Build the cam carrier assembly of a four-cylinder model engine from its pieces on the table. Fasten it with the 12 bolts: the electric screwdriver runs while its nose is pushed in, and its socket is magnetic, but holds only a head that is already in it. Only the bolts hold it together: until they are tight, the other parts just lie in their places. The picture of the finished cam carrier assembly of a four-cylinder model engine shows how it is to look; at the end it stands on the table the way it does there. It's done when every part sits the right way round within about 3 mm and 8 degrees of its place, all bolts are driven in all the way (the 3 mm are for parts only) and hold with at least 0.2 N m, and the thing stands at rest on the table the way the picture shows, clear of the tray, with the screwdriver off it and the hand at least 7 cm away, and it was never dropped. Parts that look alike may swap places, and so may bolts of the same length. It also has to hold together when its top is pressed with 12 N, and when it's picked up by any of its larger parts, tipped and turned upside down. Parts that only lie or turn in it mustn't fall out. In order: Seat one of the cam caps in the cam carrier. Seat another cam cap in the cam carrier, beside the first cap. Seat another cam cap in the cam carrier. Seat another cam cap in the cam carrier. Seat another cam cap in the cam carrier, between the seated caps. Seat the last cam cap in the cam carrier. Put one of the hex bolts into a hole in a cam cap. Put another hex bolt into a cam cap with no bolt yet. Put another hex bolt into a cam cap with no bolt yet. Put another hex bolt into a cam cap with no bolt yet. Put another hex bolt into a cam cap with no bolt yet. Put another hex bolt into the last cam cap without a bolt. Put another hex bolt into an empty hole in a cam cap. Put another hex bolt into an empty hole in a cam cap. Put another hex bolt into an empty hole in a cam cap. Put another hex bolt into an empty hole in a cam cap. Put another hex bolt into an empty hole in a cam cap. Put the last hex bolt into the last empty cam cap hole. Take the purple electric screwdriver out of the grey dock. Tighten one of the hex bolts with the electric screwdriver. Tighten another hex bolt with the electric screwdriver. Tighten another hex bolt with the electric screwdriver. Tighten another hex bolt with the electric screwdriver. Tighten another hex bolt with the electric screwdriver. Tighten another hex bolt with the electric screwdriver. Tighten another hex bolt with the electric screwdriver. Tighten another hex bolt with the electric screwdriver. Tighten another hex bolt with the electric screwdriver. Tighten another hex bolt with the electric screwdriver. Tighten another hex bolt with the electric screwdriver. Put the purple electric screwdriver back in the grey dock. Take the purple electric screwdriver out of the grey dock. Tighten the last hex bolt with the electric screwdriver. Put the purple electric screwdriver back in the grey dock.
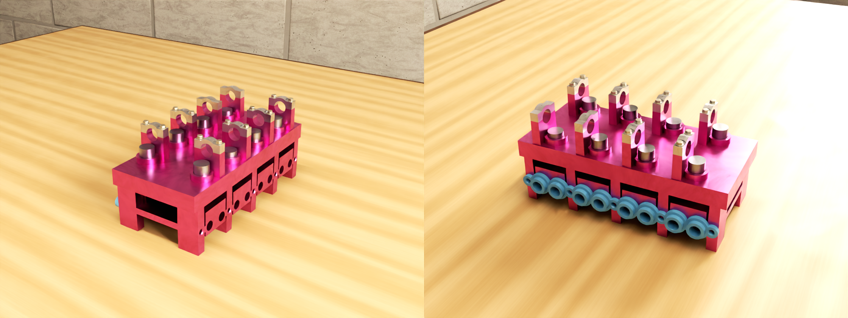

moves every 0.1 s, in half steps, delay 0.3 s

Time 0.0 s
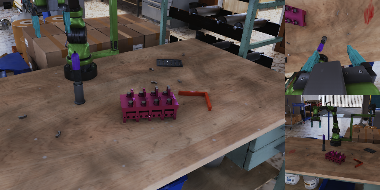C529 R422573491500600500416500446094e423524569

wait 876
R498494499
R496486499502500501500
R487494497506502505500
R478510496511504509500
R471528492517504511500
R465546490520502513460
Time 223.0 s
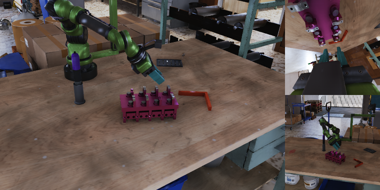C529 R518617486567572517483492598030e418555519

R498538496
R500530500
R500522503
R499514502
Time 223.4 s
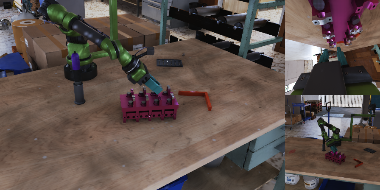C529 R517624482570571509487500599030e415559516

R500506500
hold
hold
hold
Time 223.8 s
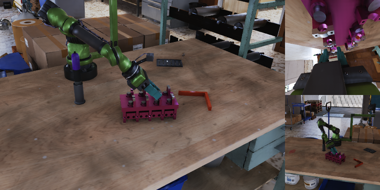C529 R517628482570571509487500599030e415561516

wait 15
R500506500
R500512500499500502500
R502512501
R502508501
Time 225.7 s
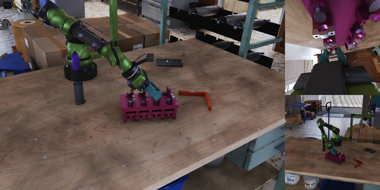C529 R517628482570571509487500599030e415561515

R500508500
R500508500
R500506500
R498504499
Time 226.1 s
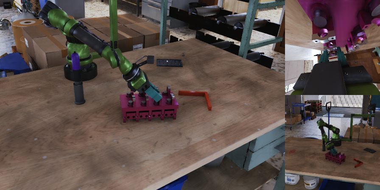C529 R517631482569571509487500599030e416561515

hold
R498502499
R500502500
hold
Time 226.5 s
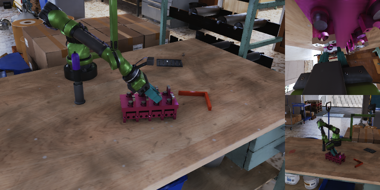C529 R517632482569571509487500599030e416562515

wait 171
R500502500500500500515
R500502500500500500510
hold
hold
hold
hold
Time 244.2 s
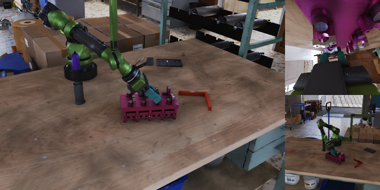C529 R517632482570571509487500599034e415562515

R500498500
R500488500
R500476500
R500464500
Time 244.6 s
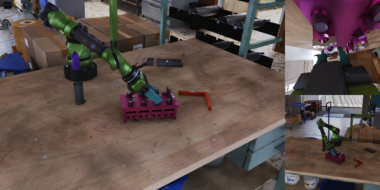C529 R517632482569571509487500599040e416562515

R502458501
R506460502e503486510
R515466507502498501500
R528474517500492503500
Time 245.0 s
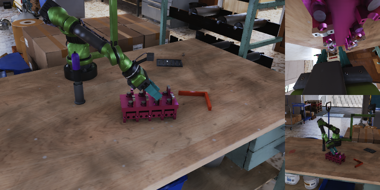C529 R517625482570571509487500599040e416558517

R542480530500486503496
R557486544502482504500
R571488555501478506500
R576494565499478507500e567508499
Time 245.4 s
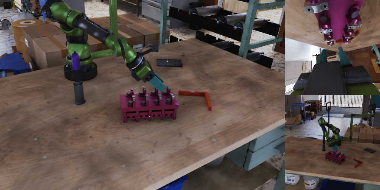C529 R523619486568572513481500598040e420557518

R577498570501480506496
R573500575499480504500
R569502577498482506496
R565502579498484506500
